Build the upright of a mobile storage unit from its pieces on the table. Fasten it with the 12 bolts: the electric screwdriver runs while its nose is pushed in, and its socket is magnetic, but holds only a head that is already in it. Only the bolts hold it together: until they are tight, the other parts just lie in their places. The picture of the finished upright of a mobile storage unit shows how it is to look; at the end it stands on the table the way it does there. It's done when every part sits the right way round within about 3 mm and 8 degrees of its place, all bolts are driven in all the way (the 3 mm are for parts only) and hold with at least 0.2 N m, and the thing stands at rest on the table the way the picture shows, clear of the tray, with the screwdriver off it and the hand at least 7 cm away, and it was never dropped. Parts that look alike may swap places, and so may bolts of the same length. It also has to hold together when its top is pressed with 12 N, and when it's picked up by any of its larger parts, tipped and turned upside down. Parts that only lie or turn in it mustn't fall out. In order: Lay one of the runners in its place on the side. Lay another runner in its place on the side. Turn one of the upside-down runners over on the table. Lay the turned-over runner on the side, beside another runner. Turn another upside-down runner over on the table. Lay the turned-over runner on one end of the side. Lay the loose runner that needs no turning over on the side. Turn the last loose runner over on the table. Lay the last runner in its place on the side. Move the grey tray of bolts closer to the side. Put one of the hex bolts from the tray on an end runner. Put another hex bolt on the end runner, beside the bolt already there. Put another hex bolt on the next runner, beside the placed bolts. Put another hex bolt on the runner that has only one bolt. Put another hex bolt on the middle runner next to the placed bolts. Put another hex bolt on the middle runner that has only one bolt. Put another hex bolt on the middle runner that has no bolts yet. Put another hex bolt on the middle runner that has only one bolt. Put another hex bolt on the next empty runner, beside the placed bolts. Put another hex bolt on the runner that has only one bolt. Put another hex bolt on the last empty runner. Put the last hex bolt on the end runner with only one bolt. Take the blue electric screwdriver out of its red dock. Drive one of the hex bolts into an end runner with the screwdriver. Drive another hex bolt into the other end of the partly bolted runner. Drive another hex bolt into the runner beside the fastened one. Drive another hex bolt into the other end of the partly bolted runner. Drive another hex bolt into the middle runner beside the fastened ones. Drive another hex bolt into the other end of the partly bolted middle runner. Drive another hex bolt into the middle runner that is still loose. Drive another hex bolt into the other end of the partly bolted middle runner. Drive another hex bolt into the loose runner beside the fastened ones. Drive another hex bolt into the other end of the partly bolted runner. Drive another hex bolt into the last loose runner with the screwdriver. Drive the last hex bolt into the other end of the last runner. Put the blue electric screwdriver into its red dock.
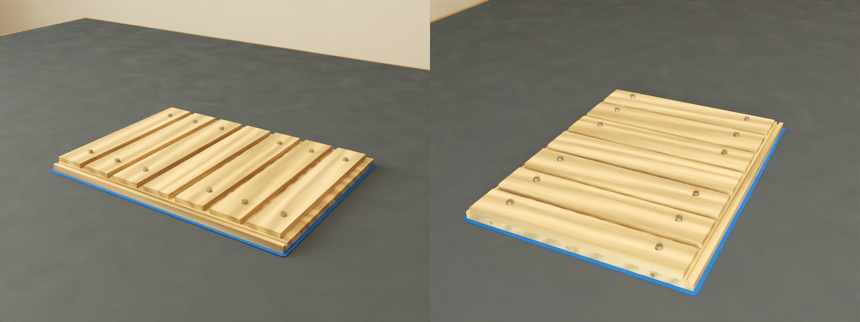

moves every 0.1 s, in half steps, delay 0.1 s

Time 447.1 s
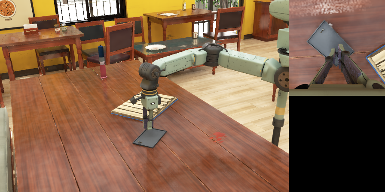C523 R499658541495600497463501593006e576596594

R503500532502440498500
R503500532502440498500
R504500534502438498500
R504500534502440498500
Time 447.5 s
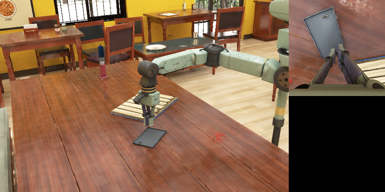C523 R500658548499600496425502566006e578598596

R506500534503440497500
R506500536503438497500
R506500534503440497500
R504500534502438500500
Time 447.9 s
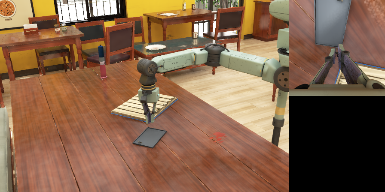C523 R501658557502600499402502521006e580598599

R504500534502438500500
R504498534504440499500
R502498536504438499500
R502500534504438499500
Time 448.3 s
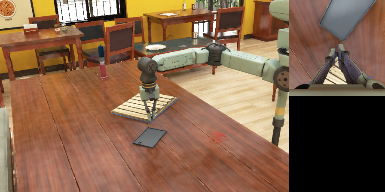C523 R501658564502600502403503474006e582598601

R502500534502440500500
R504500534502440502500
R504500534502438502500
R503504532504442501500
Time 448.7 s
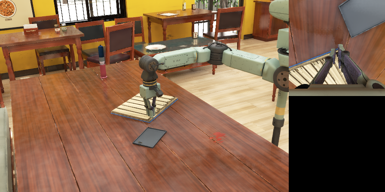C523 R502658572500600505425503434006e585598604

R502506526502450502500
R502510520502464502500
R503510512500480500500
R501510504500492500500
